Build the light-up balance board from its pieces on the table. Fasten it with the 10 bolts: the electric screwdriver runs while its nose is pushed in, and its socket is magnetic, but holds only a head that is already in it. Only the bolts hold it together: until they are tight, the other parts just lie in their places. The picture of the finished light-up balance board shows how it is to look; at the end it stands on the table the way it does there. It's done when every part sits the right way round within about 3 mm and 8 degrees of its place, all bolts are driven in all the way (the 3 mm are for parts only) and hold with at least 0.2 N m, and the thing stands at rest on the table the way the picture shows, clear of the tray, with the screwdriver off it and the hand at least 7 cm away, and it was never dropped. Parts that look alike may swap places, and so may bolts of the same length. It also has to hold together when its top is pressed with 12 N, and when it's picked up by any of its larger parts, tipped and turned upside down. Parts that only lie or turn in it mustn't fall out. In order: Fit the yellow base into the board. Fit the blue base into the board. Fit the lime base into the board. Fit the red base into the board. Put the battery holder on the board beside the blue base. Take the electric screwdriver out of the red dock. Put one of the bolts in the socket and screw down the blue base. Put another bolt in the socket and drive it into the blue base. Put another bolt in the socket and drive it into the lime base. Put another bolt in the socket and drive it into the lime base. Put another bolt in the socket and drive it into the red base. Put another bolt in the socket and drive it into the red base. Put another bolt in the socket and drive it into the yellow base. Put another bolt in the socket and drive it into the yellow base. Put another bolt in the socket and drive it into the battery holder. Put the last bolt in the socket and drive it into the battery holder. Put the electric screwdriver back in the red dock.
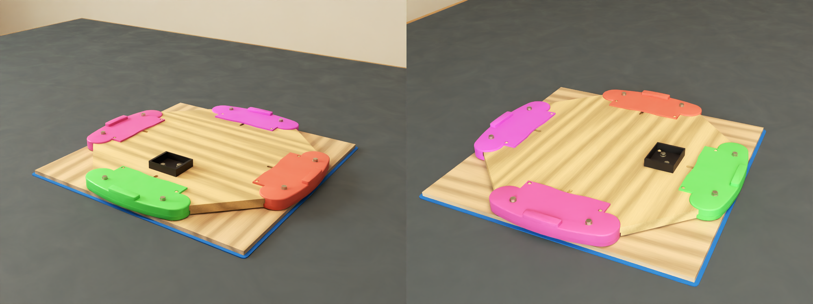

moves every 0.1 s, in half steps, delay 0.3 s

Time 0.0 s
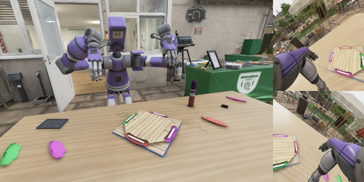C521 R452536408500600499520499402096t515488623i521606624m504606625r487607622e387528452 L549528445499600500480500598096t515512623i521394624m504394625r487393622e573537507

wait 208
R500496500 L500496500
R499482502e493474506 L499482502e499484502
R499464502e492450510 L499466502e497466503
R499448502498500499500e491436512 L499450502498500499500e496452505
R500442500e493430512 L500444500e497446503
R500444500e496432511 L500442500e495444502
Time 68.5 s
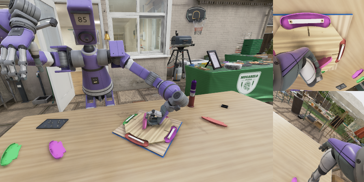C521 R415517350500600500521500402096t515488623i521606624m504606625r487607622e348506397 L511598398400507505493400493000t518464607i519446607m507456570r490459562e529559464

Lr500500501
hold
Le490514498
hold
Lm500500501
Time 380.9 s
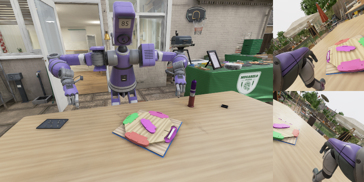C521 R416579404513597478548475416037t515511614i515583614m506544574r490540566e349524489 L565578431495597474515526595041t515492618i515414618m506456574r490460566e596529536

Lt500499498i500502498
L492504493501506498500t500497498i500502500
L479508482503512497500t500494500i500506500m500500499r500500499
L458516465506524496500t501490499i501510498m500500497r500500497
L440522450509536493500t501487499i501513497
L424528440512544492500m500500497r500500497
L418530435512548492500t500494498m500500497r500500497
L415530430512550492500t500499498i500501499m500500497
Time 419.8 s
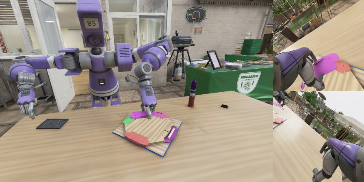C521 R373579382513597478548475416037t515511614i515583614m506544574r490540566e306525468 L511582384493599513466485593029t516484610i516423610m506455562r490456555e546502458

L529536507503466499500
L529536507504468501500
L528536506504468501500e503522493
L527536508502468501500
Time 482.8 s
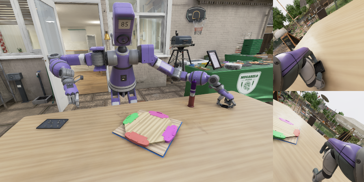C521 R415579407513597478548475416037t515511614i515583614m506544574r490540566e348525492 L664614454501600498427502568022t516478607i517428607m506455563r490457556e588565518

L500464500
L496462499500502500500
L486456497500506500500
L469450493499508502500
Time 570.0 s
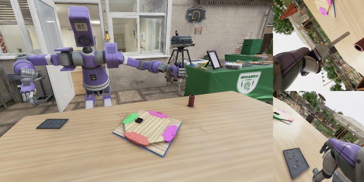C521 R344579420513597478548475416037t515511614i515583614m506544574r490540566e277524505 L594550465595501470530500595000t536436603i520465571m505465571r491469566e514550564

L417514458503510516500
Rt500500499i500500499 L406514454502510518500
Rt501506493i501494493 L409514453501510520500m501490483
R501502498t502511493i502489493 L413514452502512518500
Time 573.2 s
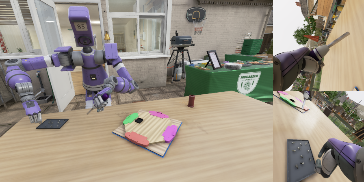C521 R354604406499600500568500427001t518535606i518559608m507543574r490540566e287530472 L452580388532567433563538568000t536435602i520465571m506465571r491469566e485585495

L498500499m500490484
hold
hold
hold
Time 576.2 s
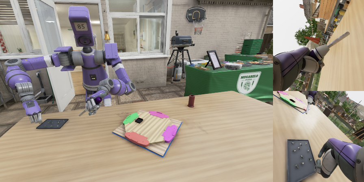C521 R354604406499600500568500427001t518535606i518559608m507543574r490540566e287530472 L447581385527568432563541566000t536435602i519465571m506465571r491469566e483586494

hold
hold
hold
Lm499490485
hold
hold
hold
Lm500490485
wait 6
Lm501490485
hold
hold
Li501492485
hold
hold
Lm500490485
Lt498491494
hold
R503500503500498500500
R515502512498490499500
R530506522496478499500
R549510535493464497500
R560516546490456498500 Li502492485
R555520542490458498500e511504483
R543522533494466498500
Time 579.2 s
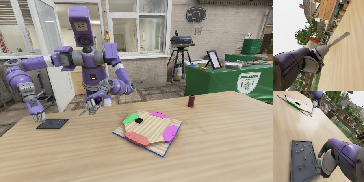C521 R359604409500600498575499434001t518535606i518559608m507543574r490540566e287531472 L447581385527568432563541566000t536435602i519465571m506465571r491469566e483586494

R525518518496480499500
R512516509
hold
R500504500
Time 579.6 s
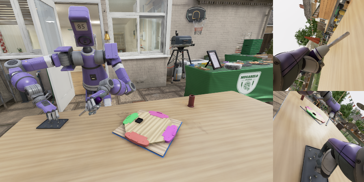C521 R369609417503600492591494458001t518535606i518559608m507543574r490540566e290532468 L447581385527568432563541566000t536435602i520465571m506465571r491469566e483586494

hold
hold
hold
hold
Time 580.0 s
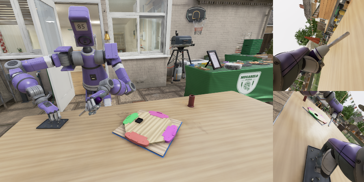C521 R370610417503600492591494458001t518535606i518559608m507543574r490540566e290533468 L447581385527568432563541566000t536435602i520465571m505465571r491469566e483586494

hold
Lm499490485
hold
hold
Lm500490485
hold
hold
hold
hold
hold
hold
hold
hold
hold
Lm501490485
hold
hold
Li501492485
Lm500490485
hold
hold
hold
hold
hold
hold
hold
hold
Li502492485
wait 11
Lm499490485
hold
hold
Lm500490485
hold
hold
R500502504
R503504510
R506508517
R508508518503500499500
R507510515
R505512510
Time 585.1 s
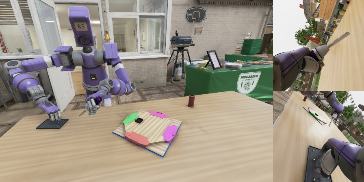C521 R370611419503600492591494458001t518535606i518559608m507543574r490540566e290533468 L447581385527568432563541566000t536435602i520465571m505465571r491469566e483586494

R502510505
R499506502 Lm501490485
Lt497491494
hold
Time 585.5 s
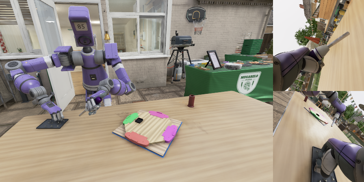C521 R371613421503600493591494458001t518535606i518559608m507543574r490540566e290534468 L447581385527568432563541566000t536435602i520465571m505465571r491469566e483586494

R500500500
Lm500490485
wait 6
R500504500497498501500 Lt498491495i501492485
R500506500
R500506500
R500504500
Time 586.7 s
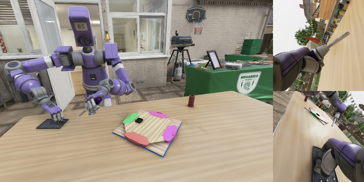C521 R371614421503600493591494459001t518535606i518559608m507543574r490540566e290535468 L447581385527568432563541566000t536435602i520465571m506465571r491469566e483586494

hold
hold
hold
Rt500499501 Li502492485
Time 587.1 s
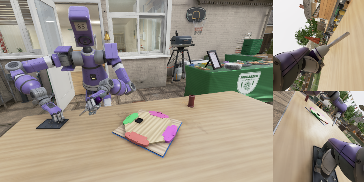C521 R371614421503600492591494459001t518535606i518559608m507543574r490540566e290535468 L447581385527568432563541566000t536436603i519465571m506465571r491469566e483586494

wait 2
Ri500501500e496520509
hold
Lt498490493
hold
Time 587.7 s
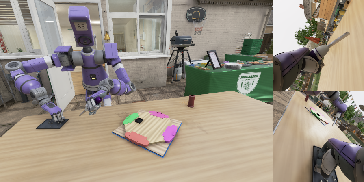C521 R371614421503600492591494459001t518535606i518559608m507543574r490540566e290536468 L447581385527568432563541566000t536436603i520465571m506465571r491469566e483586493

hold
Lm499490485
Ri500500501
Rt500502501i500497501
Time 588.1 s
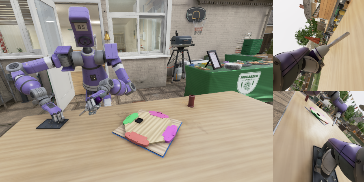C521 R371614421503600492591494459001t517535606i518560608m506544574r490540566e290537469 L447581385527568432563541566000t536435602i520465571m506465571r491469566e483586493

Rt500504500i500495500 Lm500490485
Rt500504500 Lt498491494
Ri500495500
Ri500496500
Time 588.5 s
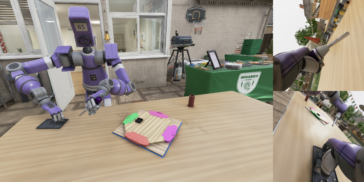C521 R371614421503600492591494459000t517536606i518558608m506544574r490540566e290537469 L447581385527568432563541566000t536435602i520465571m505465571r491469566e483586493

Rt500501500i500496500
Ri500500501
R500500500t500500499i500499499m500500499r500500499
R499498502t500501499i500498499m500500497r500500497
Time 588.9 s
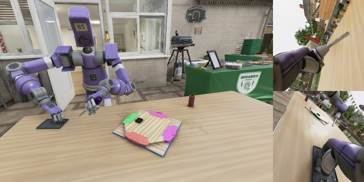C521 R371614421503600492591494459000t517539606i519553607m507544574r490540566e290537469 L447581385527568432563541566000t536435602i520465571m505465571r491469566e483586493

R500496500t501502499i501497499
R500494500m500500497r500500497
Rm500500497r500500497 Lm501490485
Rt500503499m500500497
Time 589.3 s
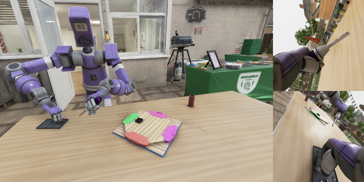C521 R371614421503600492591494459000t517539606i519552607m507544572r490540564e290537469 L447581385527568432563541566000t536435602i520465571m505465571r491469566e483586493

Rm500500497r500501497
Ri500497498m500500497
Lm500490485
hold
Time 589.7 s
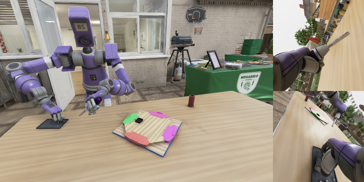C521 R371613421503600492591494459000t518539606i520552608m507544569r490541561e290537469 L447581385527568432563541566000t536435602i520465571m506465571r491469566e483586493

hold
hold
hold
Lt497491495
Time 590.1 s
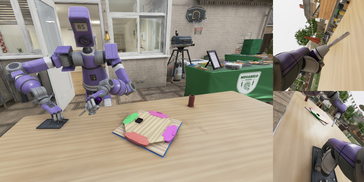C521 R371613421503600492591494459000t518539606i519552608m507544566r490541559e290537469 L447581385527568432563541566000t536436603i520465571m506465571r491469566e483586493

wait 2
R500496500
R500492500
R498482499498498499500
R499474502497492501500
R500472504492482504500
R500478506488470504500
R496486509483458506500 L495498502t498490494
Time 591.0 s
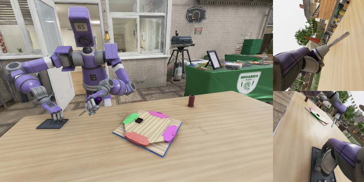C521 R371612421503600492591494460000t518539606i519552608m507544566r490541559e289536470 L447581385527568432563541566000t536436603i520465571m506465571r491469566e483586493

R496492511480452507500 L485498505
R498494512480450507500 L468500511
R498492510480448507500 L446502518t498490493
R496494509481450506500 L430500523
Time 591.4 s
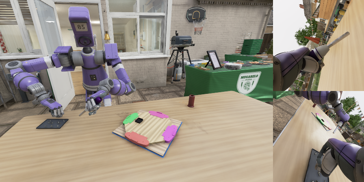C521 R371607422502599484598494479000t518539606i519552608m507544566r490541559e288534471 L447581385527568432563541566000t536436603i520465571m506465571r491469566e483586493

R495494509480450503500 L415500528m499490485
R494496511480452503500 L412500531e445516499
R494496511480452501500 L414500530e463504490
R494496511480452497500 L419502527502502501500e479494482
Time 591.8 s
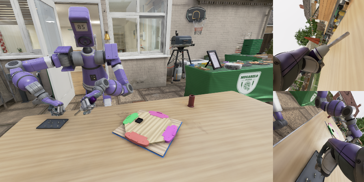C521 R371605424507595470598499520000t518539606i519552608m507544566r490541559e288534471 L435582389527568432563541566000t536435602i520465571m506465571r491469566e473590493

R493496508479450492500 L422504526e486490474
R493496508480452490500 L431508525m500490485e484492479
R495496509482452491500 L441516521
R493498508480450490500 L451524516
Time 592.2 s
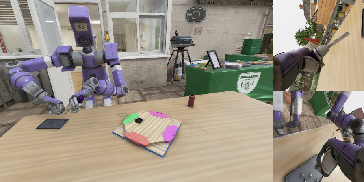C521 R370604426520590461585503552000t518539606i519552608m507544566r490541559e287534472 L417582395527568432563541566000t536435602i520465571m505465570r491469566e467590490

R495498509478446490500 L462528511
R493498506480452490500 L473520509
R496498505484460492500 L483516506
R497498503489472496500 L490510505m501490485
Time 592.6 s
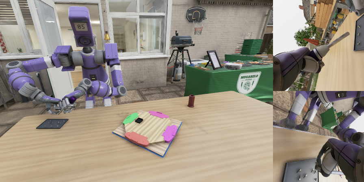C521 R369603428541582460562507578000t518539606i519552608m507544566r490541559e287535473 L406586399527568432563541566000t536435602i520465571m505465570r491469566e461592490

R499498502494486498500 Lr499488486
R499498502498494499500
R500500500
hold
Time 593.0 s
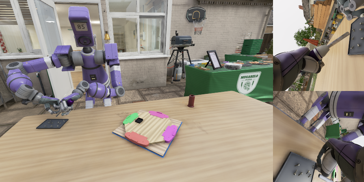C521 R369602429554576464541513590000t518539606i519552608m507544566r490541559e288536472 L402590400527568432563540566000t536435602i520465571m506465570r491469566e460593492

hold
hold
L499498502r499488485
hold
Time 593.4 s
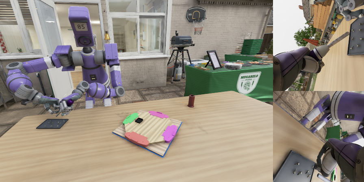C521 R369602429555576464540513591000t518539606i519552608m507544566r490541559e288536472 L402590400527568432563541566000t536435602i520465571m506465570r491469566e460593492

hold
Lt497491494
Lm500490486
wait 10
Lm499490485
hold
hold
Lm500490485
hold
hold
hold
hold
hold
hold
Lt498491495
Lm501490485
hold
hold
Ri501496497
hold
Lt498490493m500490485
Rt500502500 Lr499488484
hold
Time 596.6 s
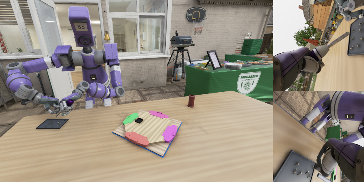C521 R369602429555576464540513591000t518539606i519552608m507544566r490541559e288536472 L402590400527568432563541566000t536436603i520465571m506465571r491469566e460593492

hold
hold
hold
hold
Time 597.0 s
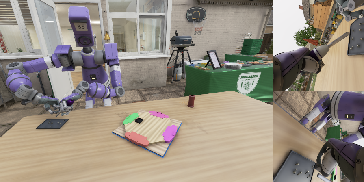C521 R369602429555576464540513591000t518539606i519552608m507544566r490541559e288536472 L402590400527568432563541566000t536435602i520465571m506465571r491469566e460593492

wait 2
R501500496
R502504488e507496488
R502508477
R504510467
R504512465
R504510465
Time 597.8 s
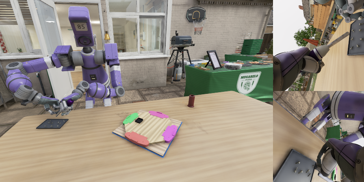C521 R369603426555576465540513591000t518540606i519552608m507544566r490541559e289536470 L402589400527568432563541566000t536435602i520465571m506465571r491469566e460593492

R504508474
R501504485 Li501492486r499488485
hold
hold
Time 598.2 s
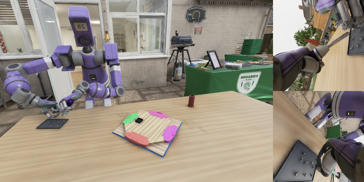C521 R370605420555576465540513591000t518540606i519552608m507544566r490541559e292538466 L402590400527568432563540566000t536435602i520465571m506465571r491469566e460593492

R500500500 Lt498491494
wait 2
Lm500490484
Rt501502499
hold
Ri500497498
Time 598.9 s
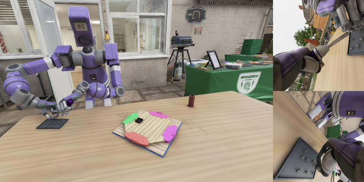C521 R370605419555576464540513591000t518540606i519552608m507544566r490541559e293539465 L402590400527568432563541566000t536435602i519465571m506465571r491469566e460593492

Rt500502499 Lt497491495
Rt499503498i500498500 Li502492485
hold
hold
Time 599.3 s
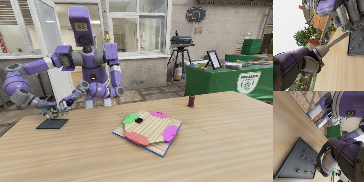C521 R370605419555576464540513591000t518540606i519551607m507544566r490541559e293539465 L402590400527568432563541566000t536435602i519465571m505466570r491469566e460593492

Rt500503499
hold
hold
Ri500497499 Lt498490493m500490485
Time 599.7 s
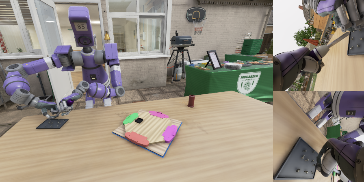C521 R370605419555576464540513591000t517540606i519550607m507544566r490541559e293539465 L402590400527568432563541566000t536435603i520465571m505466570r491469566e460593492

hold
hold
Rt501504498
hold
hold
Rt500504498 Lt498491494
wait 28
R497502501
hold
R497502501
hold
hold
hold
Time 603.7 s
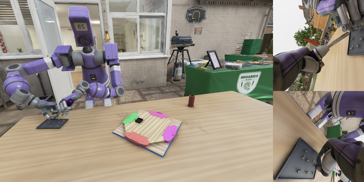C521 R370606419555576464540513591000t517540607i519550608m507544566r490541559e293539465 L402590400527568432563541566000t536435602i520465571m505465570r491469566e460593492

Lt497491495
hold
hold
hold
hold
hold
hold
Lt498490494
hold
Lt498490493m500490486
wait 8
L504496500
L510490497
L524480494500500500500
L539472493
L561474497497504501500e564488500
L580478504492510504500
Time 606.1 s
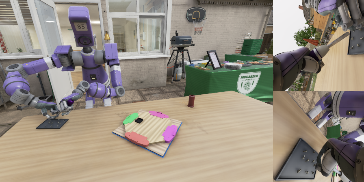C521 R370606419555576464540513591000t517540607i519550608m507544566r490541559e293539465 L404588399527568432564541566000t536435602i520465571m505465571r491469566e461592491

Rt500503498i500499498m500500501 L602482508487512506500
R500498500502504501500t500499499i500503499m500501503r500499503 L614482511487514506500
R500498496507514505500t500495500i499507500m500500505r500499505 L616484509487514506500
R498496489512528509500i499508501m500500503r500499506 L610484507485514505500m501490485r498488486
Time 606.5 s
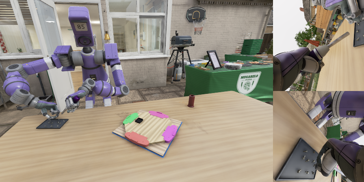C521 R370606419555576465540513591000t517540607i519550608m507544566r490541559e293539465 L417583399523565428566544561000t536435602i520465571m505465571r491469566e478589495

R496496483515540512500t500495501m500500502 L589490508488512504500
R495494479518550513500t500498500m499500502 L564490505492508504500
R494494476522556515500t500499500e500482496 L537494503497504503500r499488486
R495494474524556515500m500500502
